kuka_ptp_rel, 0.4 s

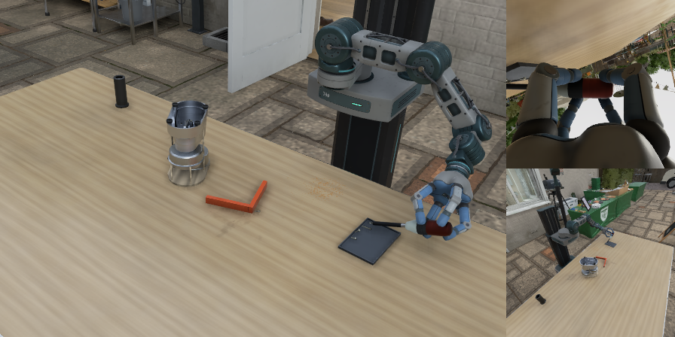R joints -12 -79 82 63 71 7 33, 528 493 81, 94 11 -34, 27 41 87, 49, tips 0 -34 156, 33 0 156, 0 35 156, -33 0 156. Torso joints 589. Base. Camera 1612 740 888, -68 -49 -54, -60 80 3

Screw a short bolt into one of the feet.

PTP_REL {A1 4.37, A2 -4.35, A3 -6.54, A4 4.89, A5 0.19, A6 0.51, A7 -1.55}
GRIP(34.3)
